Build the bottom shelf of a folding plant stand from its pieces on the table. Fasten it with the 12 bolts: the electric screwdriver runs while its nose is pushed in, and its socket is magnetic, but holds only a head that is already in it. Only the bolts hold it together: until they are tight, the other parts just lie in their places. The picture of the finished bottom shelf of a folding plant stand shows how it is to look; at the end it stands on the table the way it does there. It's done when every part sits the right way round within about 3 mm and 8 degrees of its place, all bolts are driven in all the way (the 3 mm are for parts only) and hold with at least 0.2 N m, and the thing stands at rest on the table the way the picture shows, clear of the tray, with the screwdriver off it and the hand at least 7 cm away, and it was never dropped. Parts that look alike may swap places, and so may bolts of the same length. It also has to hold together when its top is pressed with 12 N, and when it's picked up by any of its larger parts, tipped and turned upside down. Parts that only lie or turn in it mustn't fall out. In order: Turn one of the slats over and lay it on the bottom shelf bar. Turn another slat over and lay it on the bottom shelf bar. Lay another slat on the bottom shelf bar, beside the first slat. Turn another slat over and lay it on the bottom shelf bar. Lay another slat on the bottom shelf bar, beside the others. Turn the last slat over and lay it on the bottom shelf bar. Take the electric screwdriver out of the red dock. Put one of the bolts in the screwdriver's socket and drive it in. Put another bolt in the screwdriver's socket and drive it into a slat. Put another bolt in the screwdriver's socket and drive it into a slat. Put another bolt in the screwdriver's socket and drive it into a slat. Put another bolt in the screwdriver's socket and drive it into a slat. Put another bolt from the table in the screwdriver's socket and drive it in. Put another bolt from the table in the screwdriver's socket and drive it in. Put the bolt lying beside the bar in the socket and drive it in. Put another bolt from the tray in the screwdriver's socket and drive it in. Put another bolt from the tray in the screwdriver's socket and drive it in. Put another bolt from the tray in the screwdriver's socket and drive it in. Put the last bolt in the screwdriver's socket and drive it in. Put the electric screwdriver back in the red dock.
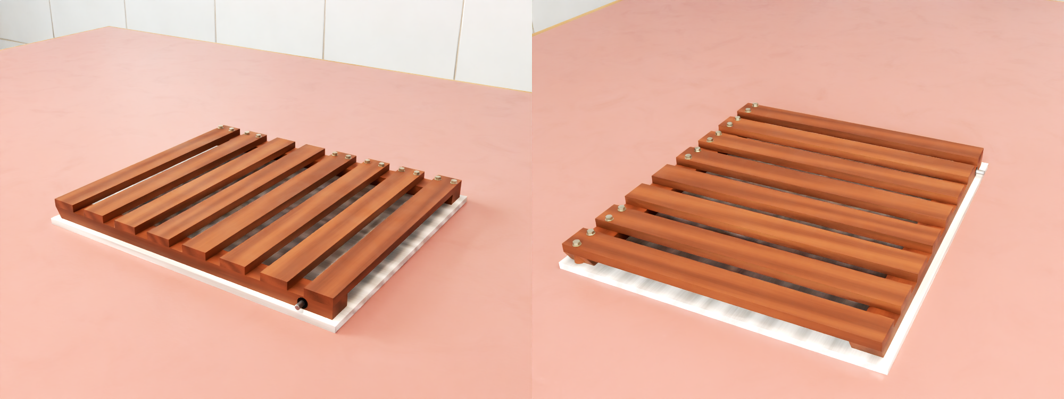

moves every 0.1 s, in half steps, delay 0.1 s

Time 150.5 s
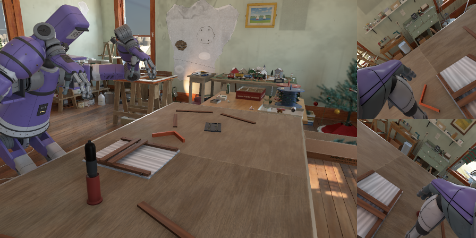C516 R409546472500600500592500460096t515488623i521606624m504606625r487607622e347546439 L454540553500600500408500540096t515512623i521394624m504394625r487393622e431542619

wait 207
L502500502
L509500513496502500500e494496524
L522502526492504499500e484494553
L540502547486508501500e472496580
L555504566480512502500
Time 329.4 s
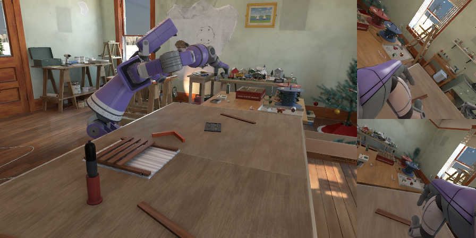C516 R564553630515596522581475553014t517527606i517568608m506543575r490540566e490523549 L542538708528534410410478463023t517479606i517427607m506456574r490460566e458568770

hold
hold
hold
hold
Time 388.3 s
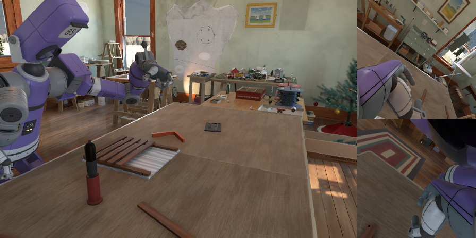C516 R384590396511599496408512538014t517526606i517568608m507543574r490540566e337542363 L479538481481534408403478512023t517479606i517427607m506456574r490460566e436567577

B502481500
B501483500
B501485500
B501488501
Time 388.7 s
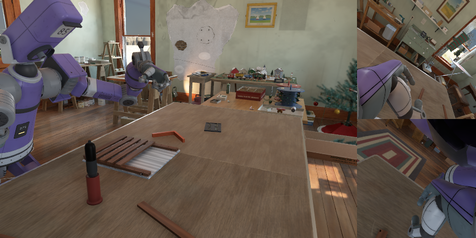C516 R381590387511599496408512538014t517526606i517568608m507543574r490540566e335542355 L476538472481534408403478512023t517479606i517427607m506456574r490460566e434567569

B501491501
B501493500
B501495500
hold
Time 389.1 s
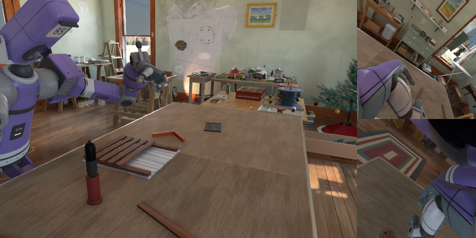C516 R380590383511599496408512538014t517526606i517568608m507543574r490540566e334542351 L475538468481534408403478512023t517479606i517427607m506456574r490460566e432567564

hold
hold
hold
hold
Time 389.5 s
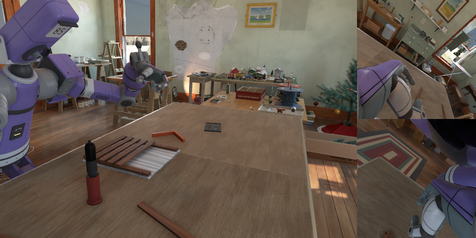C516 R380590383511599496408512538014t517526606i517568608m507543574r490540566e334542350 L475538468481534408403478512023t517479606i517427607m506456574r490460566e432567564

hold
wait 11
R504500498500504500500t500495500i500505500
R510502497500510500500i499505500
R519504493502518500500
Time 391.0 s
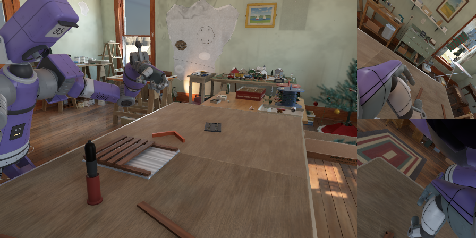C516 R381590383511599496409512540018t517524606i517570608m507543574r490540566e334542350 L475538468481534408403478512023t517479606i517427607m506456574r490460566e432567564

R529504490502528502500t500498500
R535504489502534502500
R537506487504538502500
R535506487504538500500
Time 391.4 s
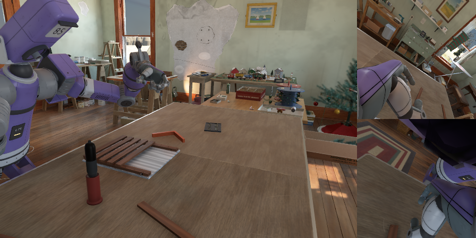C516 R386591381509599495418510556022t517521606i516573608m507543574r490540566e336542350 L475538468481534408403478512023t517479606i517427607m506456574r490460566e432567564

R535506485502538500500
R535504485502536500500
R537504485504538500500
R537506485504538500500
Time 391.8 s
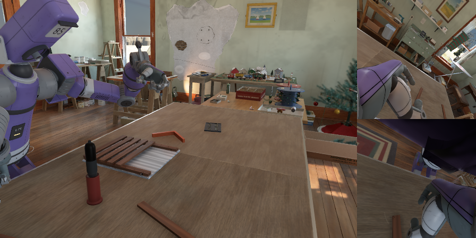C516 R395592377507600496439508579022t517521606i516573608m507543574r490540566e339543350 L475538468481534408403478512023t517479606i517427607m506456574r490460566e432567564

R535506487502536502500
R537506489502536502500e512496501
R537504489502536500500
R537504487502538500500
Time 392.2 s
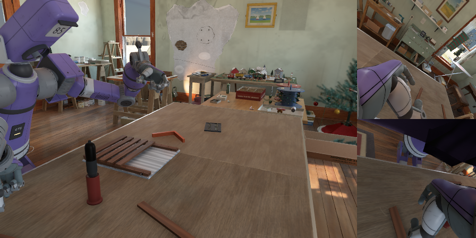C516 R402593375504600496460505591022t517521606i516573608m507543574r490540566e341543350 L475538468481534408403478512023t517479606i517427607m506456574r490460566e432567564

R537506485502538500500
R539504485502538500500
R539504485504538500500
R537508487504536500500
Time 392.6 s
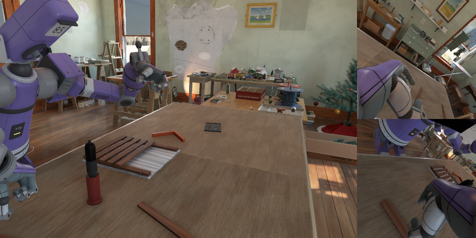C516 R410594372502600497487503599022t517521606i516573608m507543574r490540566e344544350 L475538468481534408403478512023t517479606i517427607m506456574r490460566e432567564

R535510487502536502500
R531518486502534502500
R527534486502530500500e504504500
R521548490502524500500
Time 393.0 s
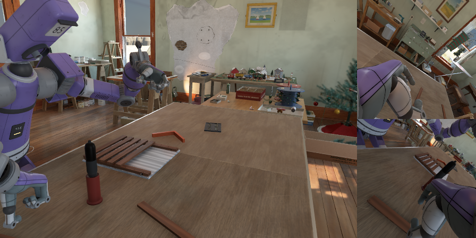C516 R418597369500600500517500599022t517521606i516573608m507543574r490540566e346545351 L475538468481534408403478512023t517479606i517427607m506456574r490460566e432567564

R512554495
R504554498500504500500
R500544500
R500530500
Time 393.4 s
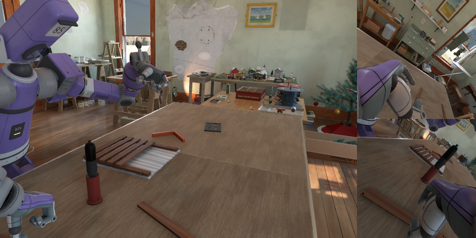C516 R420607368499600500525500597022t517521606i516573608m507543574r490540566e347548351 L475538468481534408403478512023t517479606i517427607m506456574r490460566e432567564

R500514500
hold
hold
hold
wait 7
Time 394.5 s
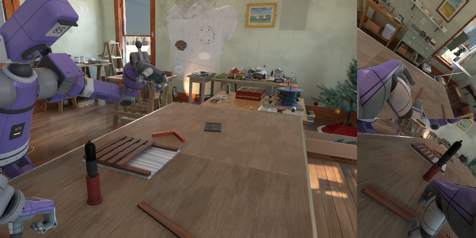C516 R420611368500600500525500597022t517521606i516573608m507543574r490540566e347549351 L475538468481534408403478512023t517479606i517427607m506456574r490460566e432567564

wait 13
R500506500
R498518502
R498528504
R498534506
R498532506
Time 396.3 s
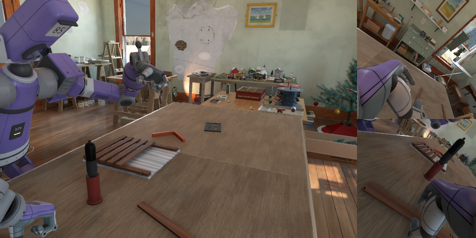C516 R420614368499600500525500597022t517521606i516573608m507543574r490540566e347551351 L475538468481534408403478512023t517479606i517427607m506456574r490460566e432567564

R500526502
R500520500
R500516500e502498498
R500512500
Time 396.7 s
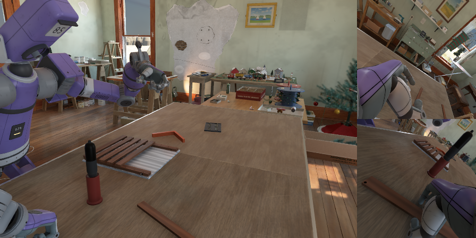C516 R420621369499600500525500597022t517521606i516573608m507543574r490540566e348553352 L475538468481534408403478512023t517479606i517427607m506456574r490460566e432567564

hold
hold
Rt500505500i500495500
hold
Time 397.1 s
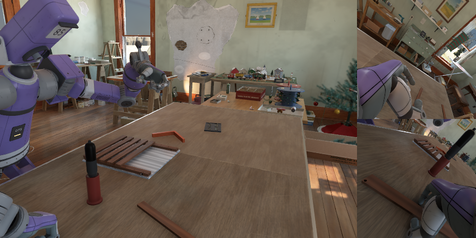C516 R420622369500600500525500597022t517521606i517573607m507543574r490540566e348552351 L475538468481534408403478512023t517479606i517427607m506456574r490460566e433568564

hold
Ri500496501
Ri500496501
Rt500502500i500496501
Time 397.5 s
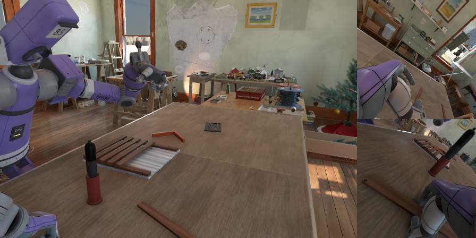C516 R420622369500600500525500597016t517525606i517568607m507543574r490540566e348552351 L475538468481534408403478512023t517479606i517427607m506456574r490460566e433568564

Rt501503500i501495500
Rt501504500i501495500
Rt500500499i500499500
Rt500502499i500497499m500500499r500500499
Rt500504498i501495498m500500497r500500497
Rt500506498
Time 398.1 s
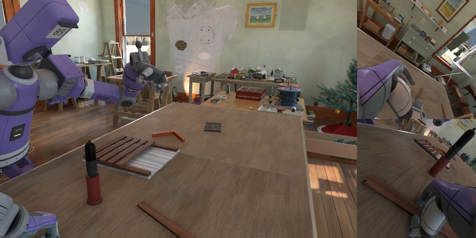C516 R420622369500600500525500597012t517527606i518565607m507543574r490540565e348552351 L475538468481534408403478512023t517479606i517427607m506456574r490460566e433568564

Rt500506498i501493498m500500497r500500497
Rm500500497r500500497
Rm500500497
Rm500500497r500500497
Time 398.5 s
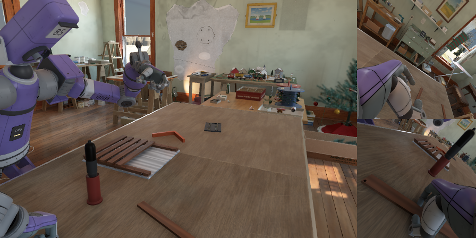C516 R420622369500600500525500597011t517528606i518565608m507544570r490541561e348552351 L475538468481534408403478512023t517479606i517427607m506456574r490460566e433568564

R500500500m500500497r500501497
R500490500m500500497 L500500494
R500472500m500500497r500501498 L501502488
R500442500m500500497r500501498 L504502478498502502500
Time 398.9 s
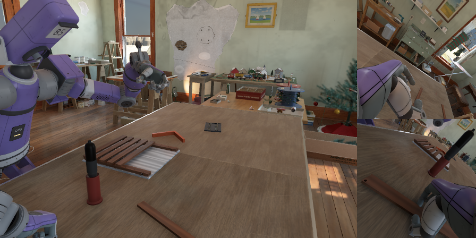C516 R420621369499600500525500597011t517528607i517564608m507544566r490541558e348552351 L475538468481534408403478512023t517479606i517427607m506456574r490460566e433568563

R502418500m500501498 L504504468496502502500
R508404501504504502500m500501498r500501499 L506504452494502502500
R516404503510510507500m500501499r500501499e510470501 L508506442494502502500
R525422508517516511500 L511508439492504501500
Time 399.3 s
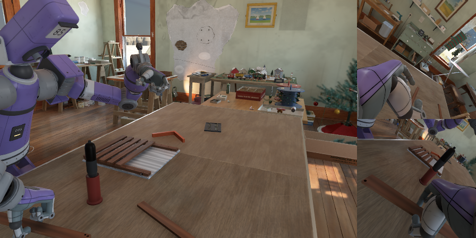C516 R421602369499600502527499596011t517528607i517564608m507544563r490543556e346548351 L476538459479531407404477514023t517479606i517427607m506456574r490460566e436570558

R531444510523518516500 L511510439492504501500
R533462509525520518500 L509510438494502504500
R536468507523522518500 L509504438492502503500
R535472509523524518500 L509504440492504503500
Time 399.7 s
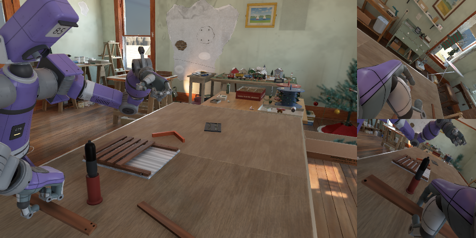C516 R427591372489598519541487590011t517528607i517564608m507545563r490543556e353545352 L478540446476526406404477518023t517479606i517427607m506456574r490460566e440573547

R535472511525522516500 L509506440494504502500
R535472511525522516500 L507506440494502502500
R533474511523522518500 L505508438492502501500
R531474510523522518500 L505510438492502503500
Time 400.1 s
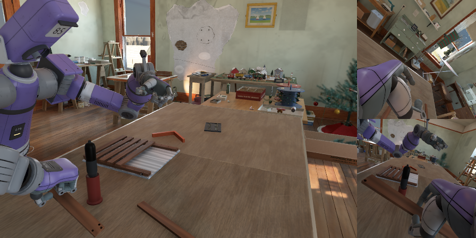C516 R434584375481590538557479579011t517528607i517564608m507545563r490543556e361545354 L480541433473521406405476522023t517479606i517427607m506456574r490460566e443575536

R531472510525522516500 L507510436492502503500
R531472510525522516500e521516508 L509506436492502501500
R533474511525524516500 L509504436494504502500
R533476511523524518500i501493497e517520509 L509504440494504504500
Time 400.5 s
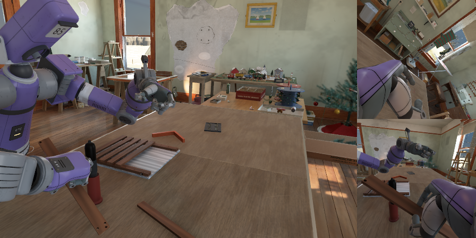C516 R441578378478579557572474564011t517528607i517564608m507545563r490543556e367547356 L481543419470515406406476526023t517479606i517427607m506456574r490460566e444577524

R531474510523522516500 L506502444492502503500
R533474511525522516500e515520509 L506504452
R533474511525522518500 L507506462496500502500
R533472511525522518500e510520507 L506502474
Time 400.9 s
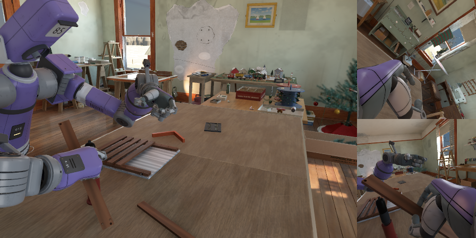C516 R448572380480565574585474546011t517528607i517564608m507545563r490543556e370551358 L483543408468510406407475529023t517479606i517427607m506456574r490460566e444577514

R533470511525522516500 L503500482498502500500
R529476510523522516500e500520504
R529476510523522516500
R531476512525524518500e496522502
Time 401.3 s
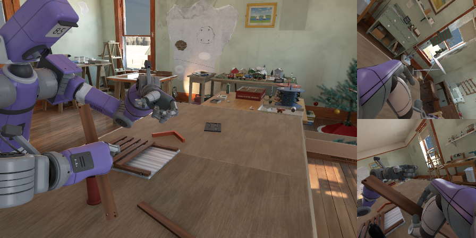C516 R456565383486548587594480527011t517528607i517564608m507545563r490543556e372555359 L484543405467509406408475530023t517479606i517427607m506456574r490460566e444577510

R531476514525522518500
R529476512525522516500e492524501
R529476510523524516500 L500500500
R529476510523524516500e490516499
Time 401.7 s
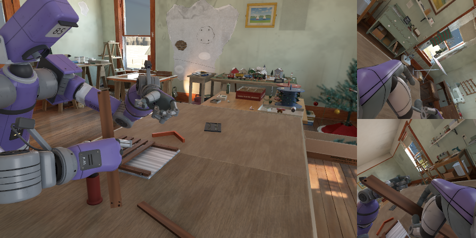C516 R463559386496530595599489508011t517528607i517564608m507545563r490543556e371559360 L484543405467509406408475530023t517479606i517427607m506456574r490460566e444577510

R529472512525522516500
R529474512525522518500e494516502
R529474512525522518500
R529476514523522516500
